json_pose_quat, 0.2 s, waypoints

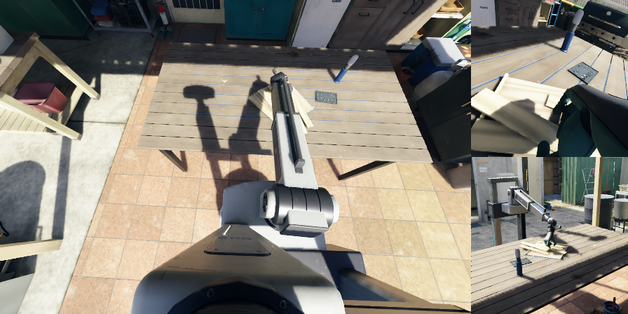R 820 -117 41, 29 14 -95, 23 -97 -7, 25, tips 16 18 107, 16 79 105, 7 37 87, -9 31 78, -19 32 71. Base. Camera 10 173 884, 36 1 -93, 3 -100 0
{"arm": {"position": [0.820, -0.117, 0.041], "rotation": [0.052, -0.980, -0.110, -0.156], "gripper": 0.025, "thumb": [0.016, 0.018, 0.107], "index": [0.016, 0.079, 0.105], "middle": [0.007, 0.037, 0.087], "ring": [-0.009, 0.031, 0.078], "little": [-0.019, 0.032, 0.071]}, "base": [0.000, 0.000, 0.000]}

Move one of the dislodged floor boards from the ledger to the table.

{"arm": {"position": [0.834, -0.115, 0.029], "rotation": [0.043, -0.989, -0.105, -0.100], "thumb": [0.016, 0.018, 0.106], "little": [-0.018, 0.033, 0.071]}}
